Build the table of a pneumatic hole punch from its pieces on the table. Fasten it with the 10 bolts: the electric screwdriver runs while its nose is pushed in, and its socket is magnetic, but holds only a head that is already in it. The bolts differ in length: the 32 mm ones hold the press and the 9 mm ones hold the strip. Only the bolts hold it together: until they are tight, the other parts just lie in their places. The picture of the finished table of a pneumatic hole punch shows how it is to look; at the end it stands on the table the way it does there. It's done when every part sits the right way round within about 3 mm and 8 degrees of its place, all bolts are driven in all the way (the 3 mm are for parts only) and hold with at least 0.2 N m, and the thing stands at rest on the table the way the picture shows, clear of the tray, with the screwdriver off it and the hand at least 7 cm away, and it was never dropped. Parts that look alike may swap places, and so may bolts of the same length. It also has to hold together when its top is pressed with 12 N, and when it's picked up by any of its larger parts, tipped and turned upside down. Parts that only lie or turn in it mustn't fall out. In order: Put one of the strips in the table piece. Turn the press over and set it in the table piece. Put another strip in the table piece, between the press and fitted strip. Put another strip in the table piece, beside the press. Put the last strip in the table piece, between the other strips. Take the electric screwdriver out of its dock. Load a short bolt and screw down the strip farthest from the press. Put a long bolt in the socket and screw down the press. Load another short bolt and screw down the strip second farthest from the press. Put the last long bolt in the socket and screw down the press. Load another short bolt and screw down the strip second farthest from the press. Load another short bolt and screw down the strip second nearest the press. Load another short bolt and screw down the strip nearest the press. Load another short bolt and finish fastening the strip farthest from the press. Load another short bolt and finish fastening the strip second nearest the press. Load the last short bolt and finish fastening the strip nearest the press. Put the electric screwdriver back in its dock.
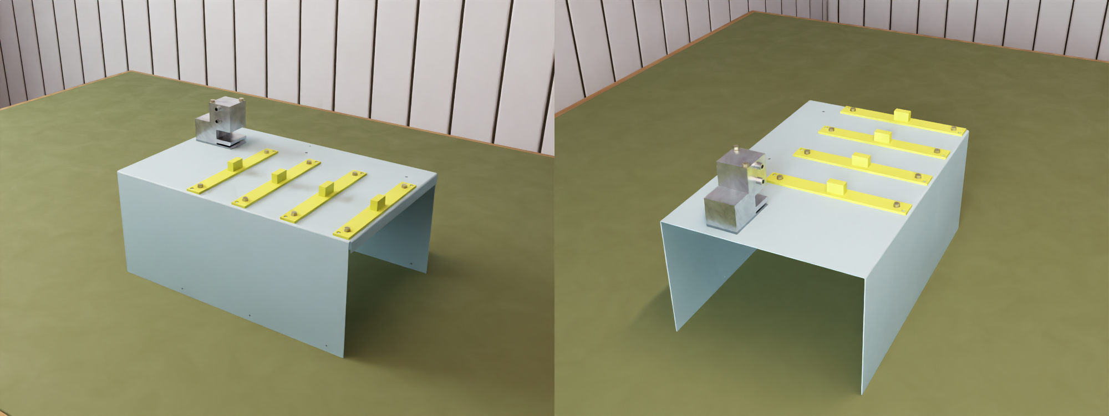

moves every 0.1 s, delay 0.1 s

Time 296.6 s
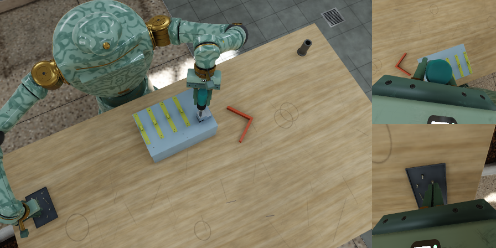C572 R344835265506600499418504442002e312777332 L512752354497588453400501509033e546750424

R542478519497492487500 L500506502
R545478520496491486500 L499504501
R546479520496490485500 L499503501
R547481520496490484500 L499502501
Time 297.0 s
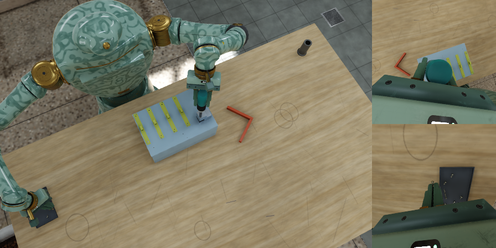C572 R363825273525597495428515432002e308775335 L512754354497588453400501509033e547752425

R547481522495490484500 L500502501
R547481524494491485500 L500501501
R548480524493491485500 L500501501
R548479524493491485500e498497502 L499501501
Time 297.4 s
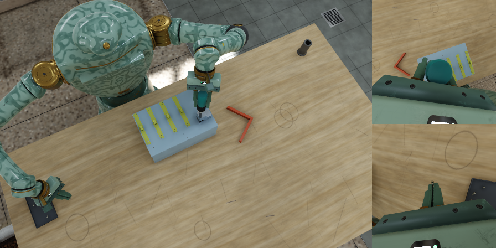C572 R383818283546588491443522421002e307775337 L512756354497588453400501509033e547753425

R547477524492491485500 L499501501
R545477523492492485500 L500501501
R546477524492492485500 L500503501
R548476524491492485500 L500505500
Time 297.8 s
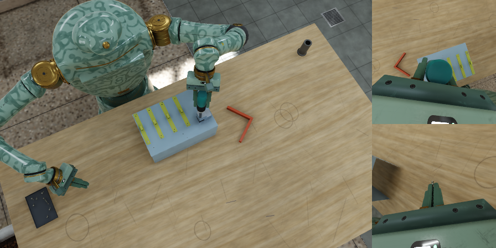C572 R403808293565575488458523412002e307775337 L512756354497588453400501509033e547753426

R549476524490493485500
R548478524490493485500 L500503500
R548479523490494485500e515507487
R548479523489494486500
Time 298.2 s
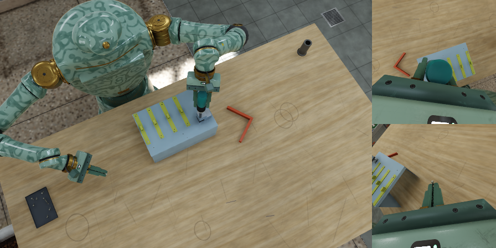C572 R421800302578561486470518406002e311777334 L512757354497588453400501509033e548754426

R548477524489494486500 L500503499
R547476525489495485500
R544479522490496487500
R541483516491497489500
